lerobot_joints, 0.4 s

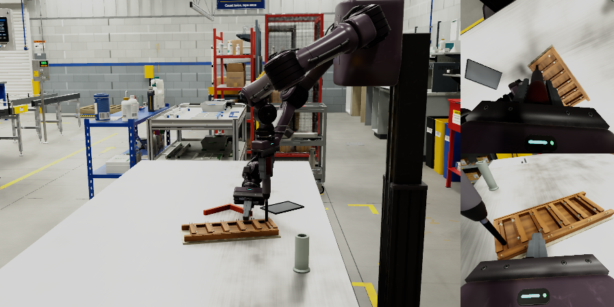R joints 41 8 -114 38 8 34 -130, 436 74 800, 8 85 -51, 100 -9 1, 0. L joints 63 29 -95 100 -76 -25 -51, 366 84 953, -3 1 -100, 50 87 0, 35. Torso joints 928. Base. Camera 343 1708 1336, 9 -98 -19, -100 -9 -1
{"right_j1.pos": 41.2, "right_j2.pos": 8.3, "right_j3.pos": -113.7, "right_j4.pos": 37.8, "right_j5.pos": 7.8, "right_j6.pos": 33.6, "right_j7.pos": -130.2, "right_grip.pos": 0, "left_j1.pos": 63.3, "left_j2.pos": 29.0, "left_j3.pos": -95.5, "left_j4.pos": 99.5, "left_j5.pos": -76.4, "left_j6.pos": -24.6, "left_j7.pos": -51.1, "left_grip.pos": 31, "t1.pos": 928.2, "forward.pos": 0.0, "left.pos": 0.0, "turn_left.pos": 0.0}

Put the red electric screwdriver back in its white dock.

{"right_j1.pos": 41.0, "right_j2.pos": 8.0, "right_j3.pos": -114.0, "right_j4.pos": 37.3, "right_j5.pos": 7.4, "right_j6.pos": 33.2, "right_j7.pos": -130.2, "right_grip.pos": 0, "left_j1.pos": 67.4, "left_j2.pos": 29.2, "left_j3.pos": -98.9, "left_j4.pos": 102.3, "left_j5.pos": -75.6, "left_j6.pos": -22.4, "left_j7.pos": -48.0, "left_grip.pos": 0, "t1.pos": 928.4, "forward.pos": 0.0, "left.pos": 0.1, "turn_left.pos": 0.0}
